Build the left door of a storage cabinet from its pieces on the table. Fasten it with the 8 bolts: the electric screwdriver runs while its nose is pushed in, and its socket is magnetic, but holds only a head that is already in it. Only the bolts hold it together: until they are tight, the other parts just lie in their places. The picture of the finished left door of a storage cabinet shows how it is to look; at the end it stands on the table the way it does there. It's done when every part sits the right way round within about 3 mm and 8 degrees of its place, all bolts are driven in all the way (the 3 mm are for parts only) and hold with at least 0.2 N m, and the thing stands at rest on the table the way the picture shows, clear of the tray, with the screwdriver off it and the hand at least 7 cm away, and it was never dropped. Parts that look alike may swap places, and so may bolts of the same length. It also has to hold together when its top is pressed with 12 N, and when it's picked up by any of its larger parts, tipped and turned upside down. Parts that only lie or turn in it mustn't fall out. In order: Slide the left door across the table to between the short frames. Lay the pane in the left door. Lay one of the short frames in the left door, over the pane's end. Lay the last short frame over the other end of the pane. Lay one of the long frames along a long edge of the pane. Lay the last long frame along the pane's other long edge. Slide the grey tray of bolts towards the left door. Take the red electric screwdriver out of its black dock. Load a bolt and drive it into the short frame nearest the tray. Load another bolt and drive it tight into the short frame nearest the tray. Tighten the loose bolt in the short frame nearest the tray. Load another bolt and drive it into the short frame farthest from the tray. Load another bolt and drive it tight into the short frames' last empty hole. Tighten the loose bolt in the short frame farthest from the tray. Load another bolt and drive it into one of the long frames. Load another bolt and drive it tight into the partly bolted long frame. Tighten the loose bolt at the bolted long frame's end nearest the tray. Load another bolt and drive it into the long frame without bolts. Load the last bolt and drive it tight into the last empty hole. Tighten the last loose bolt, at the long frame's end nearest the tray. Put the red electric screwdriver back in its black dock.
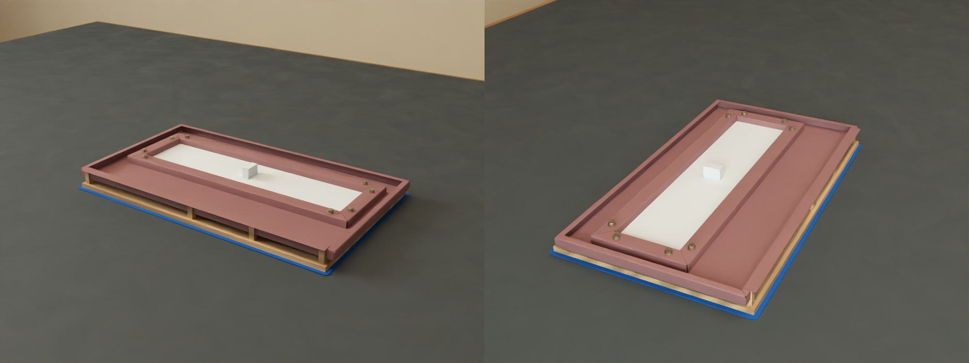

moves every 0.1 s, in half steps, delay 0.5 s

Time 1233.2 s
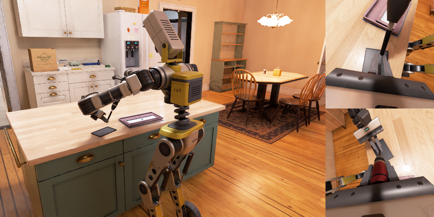C517 R417601630464582456439515578035e504569679 L403632614543574552577500436009e406575520

R555494560522472504500 L493486447483502516500
R565498568526466503500 L491482430478502521500
R571500570528460503500 L493476416473504524500
R572502572530458504500 L490474409473504526500
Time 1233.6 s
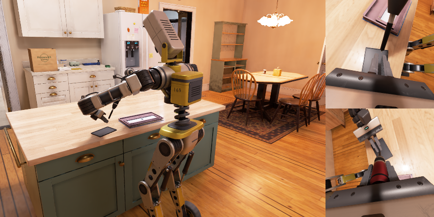C517 R419599632464583457437513577035e505568680 L403632613542575551577500436009e406575520

R572506572529456501500 L489474408471504526500
R572506574527456499500 L490472411471506526500
R571502576526456496500 L490472411469506523500
R573500577526454494500 L491474415472504522500
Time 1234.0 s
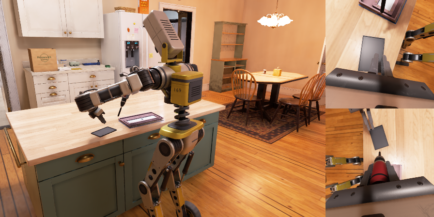C517 R432598645471589465421499561035e513564686 L402629600532586540576502435009e406569512

R571498576524454494500 L491478423474504520500
R571498576522454493500 L493484440480502515500
R573498577521454491500 L495490464487502509500
R570500572519456490500 L496494483493502504500
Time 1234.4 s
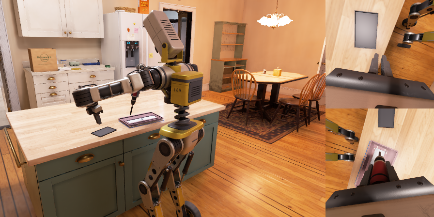C517 R448599662480595477405488530035e526560691 L399623580514597519573502432009e408560501

R562500563517462492500
R546500547512470493500 L500500500
R530500528508480494500
R515500514
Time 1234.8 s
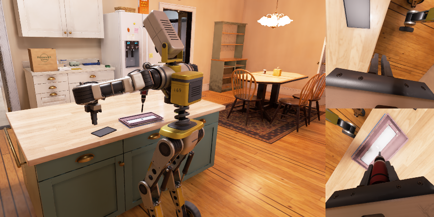C517 R464600679491599489401491494035e538557694 L397618565501600502572501430009e411555494

R505498505500498498500
hold
hold
hold
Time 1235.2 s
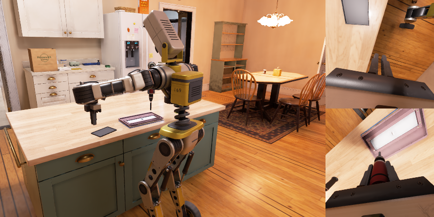C517 R476600691499600499406498467035e548554694 L397618564500600500571500430009e412554493

hold
hold
hold
hold
hold
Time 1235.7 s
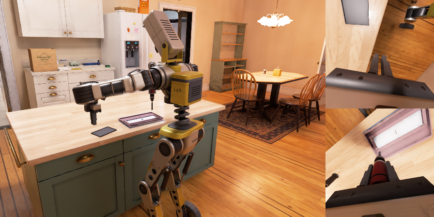C517 R477600692500600500406500465035e549554694 L397618564500600500571500430009e412554494

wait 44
R500506498
R501518494
R503528495
R503532495
R503524497
R500510498
R500504500
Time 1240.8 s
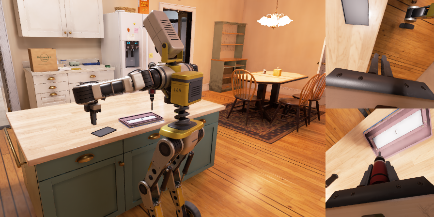C517 R477602692500600500406500465035e549554694 L397618564500600500571500430009e412554494

R500504500
hold
R500498498
hold
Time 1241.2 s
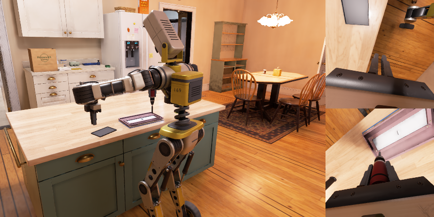C517 R478608691500600500406500465035e550556694 L397618564500600500571500430009e412554494

R502498499
R504498501
R503498503
R499498504
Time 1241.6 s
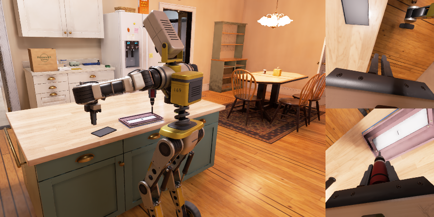C517 R478609691500600500406500465035e550557694 L397618564500600500571500430009e412554494

hold
R498498500
R499498498
hold
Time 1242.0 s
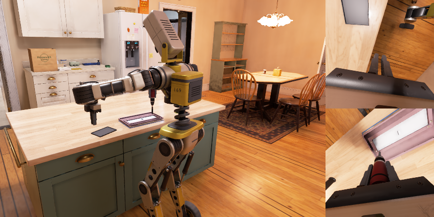C517 R478609691500600500406500465035e550557694 L397618564500600500571500430009e412554494

hold
R500498500
hold
hold
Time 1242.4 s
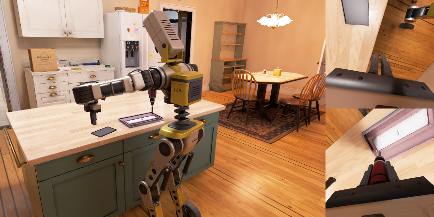C517 R478609691500600500406500465035e550557694 L397618564500600500571500430009e412554494

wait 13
R500500500
hold
R500500500
R500500498
hold
hold
R502498500
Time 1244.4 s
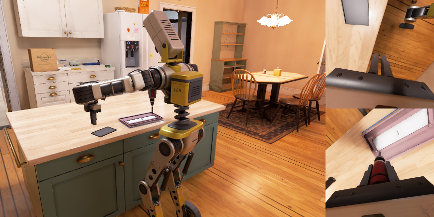C517 R478609691500600500406500465035e550557694 L397618564500600500571500430009e412554494

R502500500
R500500500
R498498501
R498498500
R499498498
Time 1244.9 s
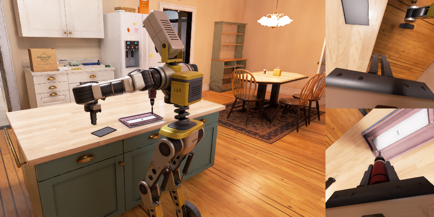C517 R478610691500600500406500465035e550557694 L397618564500600500571500430009e412554494

R499500498
R500500500
hold
hold
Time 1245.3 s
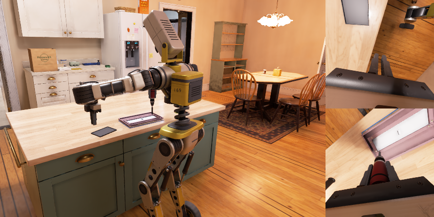C517 R477610691500600499406500465035e549557694 L397618564500600500571500430009e412554494

hold
hold
hold
hold
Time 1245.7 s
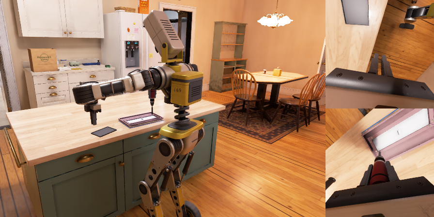C517 R477610691500600500406500465035e549557694 L397618564500600500571500430009e412554494

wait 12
R500502500
R500504500
R500506500
R500508500
hold
R500506500 L500500500
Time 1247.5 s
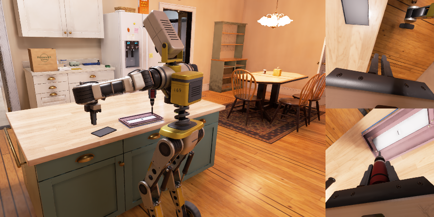C517 R477610691500600500406500465035e549557694 L397618564500600500571500430009e412554494

R500508500
hold
hold
R500508500
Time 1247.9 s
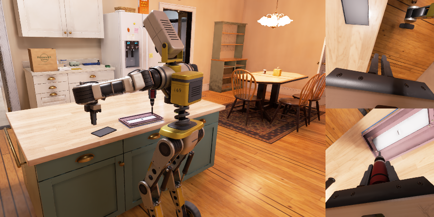C517 R477610691500600500406500465035e549557694 L397618564500600500571500430009e412554494

hold
hold
hold
hold
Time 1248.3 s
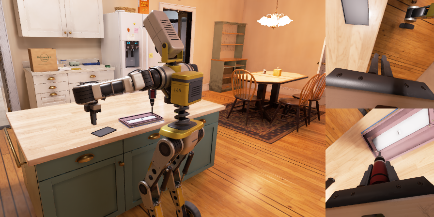C517 R477610691500600500406500465035e549558694 L397618564500600500571500430009e412554493

R500508500
hold
R500508500
hold
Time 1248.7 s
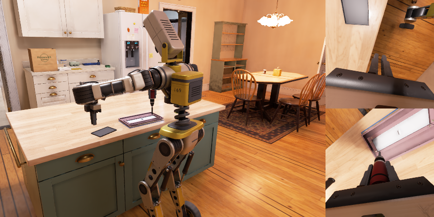C517 R477610691500600500406500465035e549558694 L397618564500600500571500430009e412554493

R500508500
hold
hold
hold
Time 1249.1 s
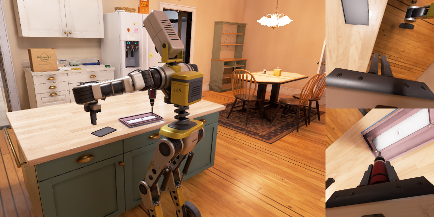C517 R477611691500600500406500465035e549558694 L397618564500600500571500430009e412554493

hold
hold
hold
hold
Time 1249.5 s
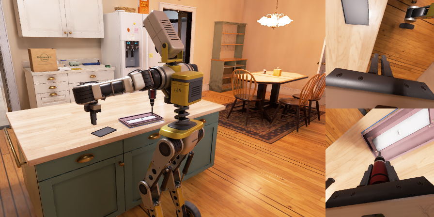C517 R477611691500600500406500465035e549558694 L397618564500600500571500430009e412554493

hold
hold
hold
hold
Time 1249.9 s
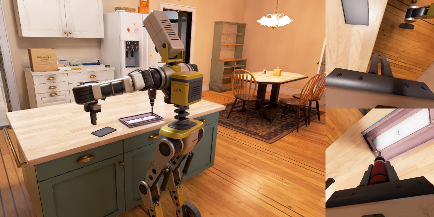C517 R477611691500600500406500465035e549558694 L397618564500600500571500430009e412554493

hold
hold
hold
hold
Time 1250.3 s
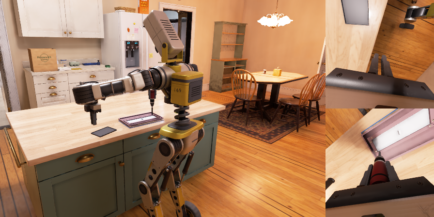C517 R477611691500600500406500465035e549558694 L397618564500600500571500430009e412554493

hold
hold
hold
hold
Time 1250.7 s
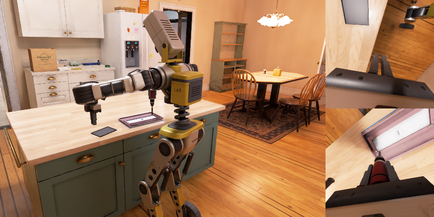C517 R477611691500600500406500465035e549558694 L397618564500600500571500430009e412554493

hold
R500504500
R502502500
R502494499
R500484498
R493472494
R480462482
R458472469
R439486455
R425494448
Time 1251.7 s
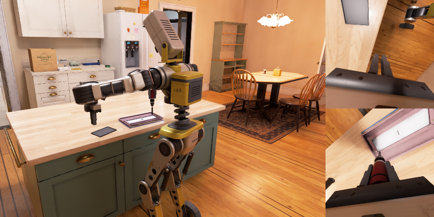C517 R478610691500600500406500465035e550558694 L397618564500600500571500430009e412554493

R422496443
R422496443
R419498444
R417502446
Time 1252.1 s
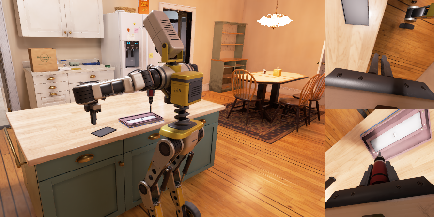C517 R473605687500600500406500465035e544557694 L397618564500600500571500430009e412554493

R417504444
R423504445
R430502451
R445506463
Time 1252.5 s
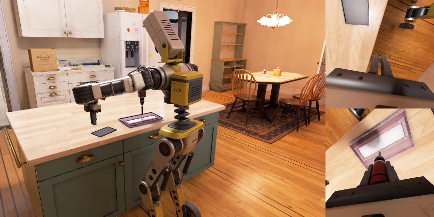C517 R456604675501600500406501465035e525558691 L397618564500600500571500430009e412554494

R467514475
R485516488
R495512497
R498506500
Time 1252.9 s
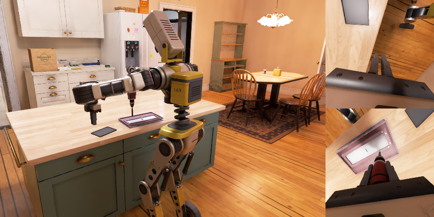C517 R438605663501600500406501465035e506558683 L397618564500600500571500430009e412554494

hold
R500500500
R498500500
R500500498
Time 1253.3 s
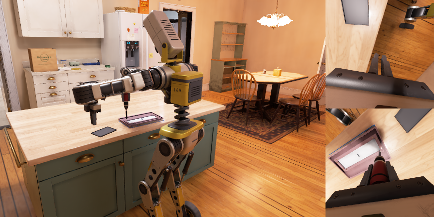C517 R430608657500600500406500465035e498559678 L397618564500600500571500430009e412554494

R502500499
R504500499
R504500501
R501502502
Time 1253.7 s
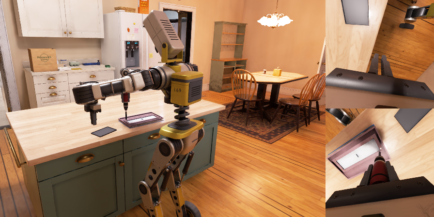C517 R429609657500600500406500465035e498560678 L397618564500600500571500430009e412554493

R500502502
R498504501
R498504500
R500506500
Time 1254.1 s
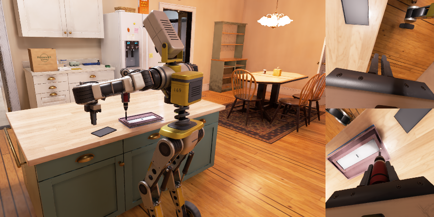C517 R429609657500600500406500465035e498560678 L397618564500600500571500430009e412554493

R500510500
R500512500
hold
R500510500
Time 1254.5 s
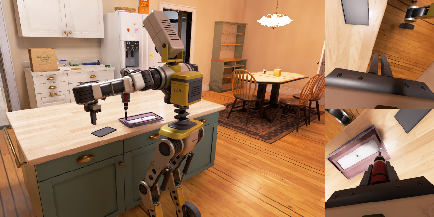C517 R429610657500600499406500465035e498560678 L397618564500600500571500430009e412554493

R500510500
hold
hold
hold
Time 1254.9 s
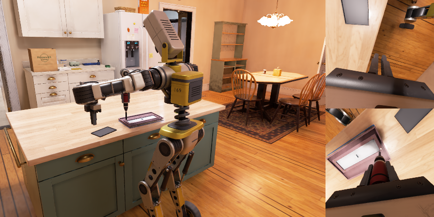C517 R429610657500600500406500465035e498560677 L397618564500600500571500430009e412554493

R500508500
hold
hold
hold
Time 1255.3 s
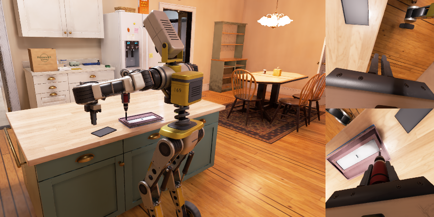C517 R429611657500600500406500465035e498560677 L397618564500600500571500430009e412554493

hold
hold
hold
hold
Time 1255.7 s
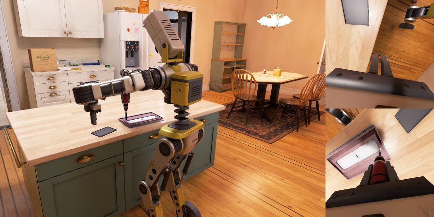C517 R429611657500600500406500465035e498560677 L397618564500600500571500430009e412554493

hold
hold
hold
hold
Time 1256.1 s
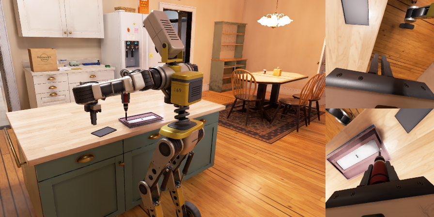C517 R429611657500600500406500465035e498560677 L397618564500600500571500430009e412554493

hold
hold
hold
hold
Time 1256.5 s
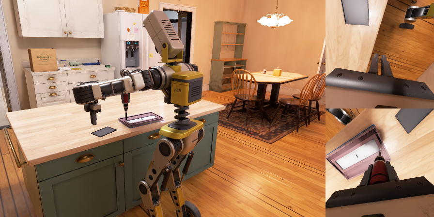C517 R429611657500600500407500464035e498560677 L397618564500600500571500430009e412554493

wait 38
R502504500
R502500500
R500492502
R500482502
R503466503
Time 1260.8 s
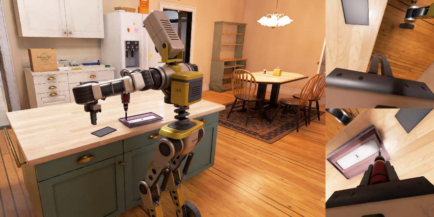C517 R429611657500600500406500465035e498560677 L397618564500600500571500430009e412554493

R511454507502502500500
R525458517502508500500
R542464531500514500500
R561474545500520500500
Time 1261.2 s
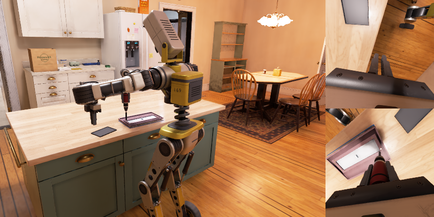C517 R429610657500600499406500465035e498560678 L397618564500600500571500430009e412554493

R574482556500524500500
R580486560500524500500
R582486560498524500500
R581486562498524500500
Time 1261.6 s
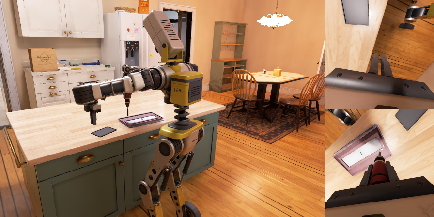C517 R433602660500600500405500469035e501557680 L397618564500600500571500430009e412554493

R581488562500526498500
R581486562500526498500
R579486562500524500500
R579486562500524500500
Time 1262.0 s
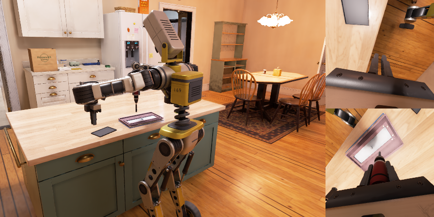C517 R450598672499600500401499486035e516556689 L397618564500600500571500430009e412554493

R581486562500526498500
R579486562500526500500
R578488559500524500500
R578488559500524498500
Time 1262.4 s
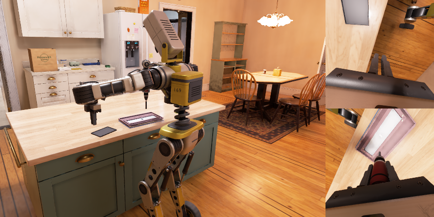C517 R468595686500600500400500506035e536554694 L397618564500600500571500430009e412554493

R580488560500524498500
R580488560500524500500
R579486562500526500500
R582486560500526500500
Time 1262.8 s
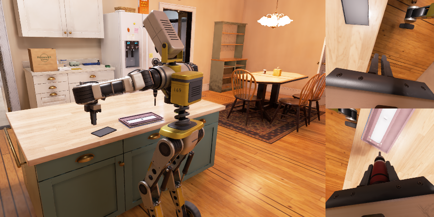C517 R488593701500600500404500527035e558552693 L397618564500600500571500430009e412554493

R584486559502526500500
R580486558502524500500
R578484559500524498500
R577484561500526498500
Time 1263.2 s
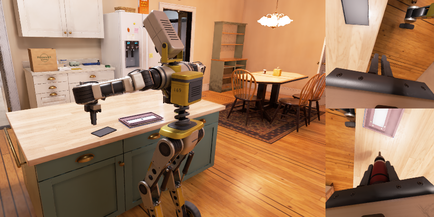C517 R503591713500600500409500542035e569550690 L397618564500600500571500430009e412554493

R579484562500526500500
R584486561500524500500
R584486559500524498500
R582486558502524499500
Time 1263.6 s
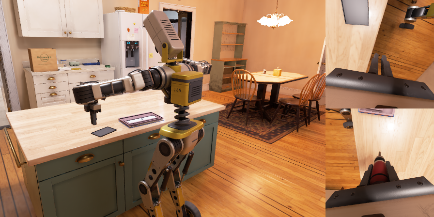C517 R521588726499600500419500559035e579547686 L397618564500600500571500430009e412554493

R578486557502524500500
R571486553500522500500
R558486546500518498500
R539490533502514499500
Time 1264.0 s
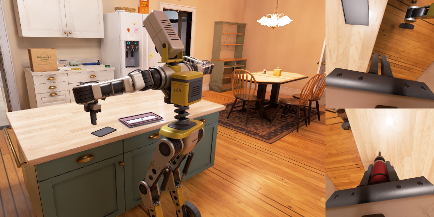C517 R539585740500600500432500574035e582546684 L397618564500600500571500430009e412554493

R522494518502508499500
R508496508
R500498502500500500500
hold
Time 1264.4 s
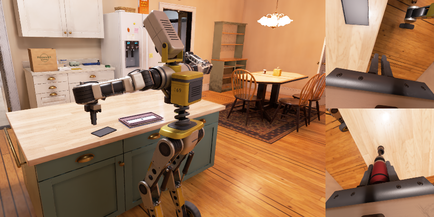C517 R556583752499600499446500584035e580546686 L397618564500600500571500430009e412554493

hold
hold
hold
hold
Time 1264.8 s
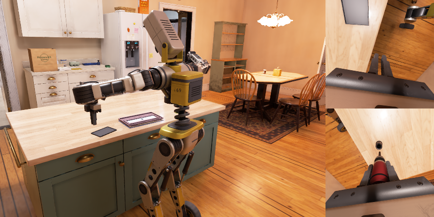C517 R561582756500600500451500587035e576546687 L397618564500600500571500430009e412554493

R500496500
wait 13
R497502497
R489512493
R484526490
R481546487
R479564486
R488570491
